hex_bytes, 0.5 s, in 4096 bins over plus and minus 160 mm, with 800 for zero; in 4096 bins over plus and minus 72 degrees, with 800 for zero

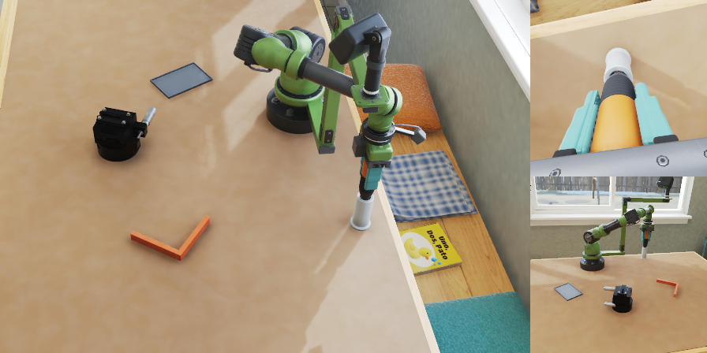R 283 1201 1225, 0 100 0, 14 0 -99, 36. Camera 1354, 3 70 71, 100 -4 0

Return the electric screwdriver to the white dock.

7FB7F783C800800800BA0
